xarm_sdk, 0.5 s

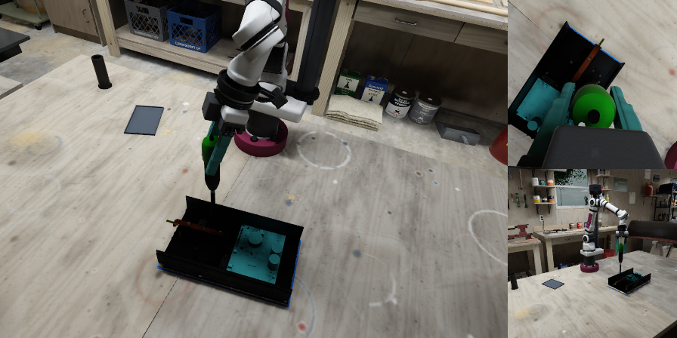R 381 14 1010, 18 -24 -95, -81 -59 0, 37. Camera 760 214 1432, -67 -20 -72, -36 93 8
arm.set_servo_cartesian([381.3, 14.3, 1010.0, -180.0, -17.4, -53.8])
arm.set_gripper_position(393)

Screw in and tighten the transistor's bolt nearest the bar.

arm.set_servo_cartesian([389.2, -26.4, 972.2, -176.9, -15.0, -54.7])
arm.set_gripper_position(216)
